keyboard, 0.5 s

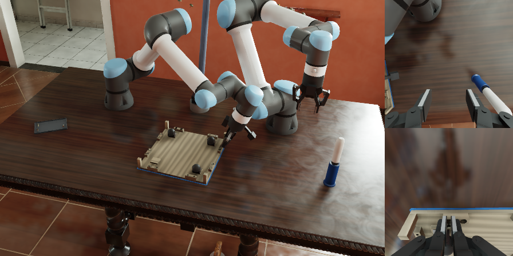R 148 1025 1405, -35 93 13, -34 0 -94, 6. L 448 799 1325, 0 100 0, 94 0 -33, 56. Camera 1075, 0 56 83, 100 -1 0

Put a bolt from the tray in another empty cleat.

R> d1 f1 s1 x6
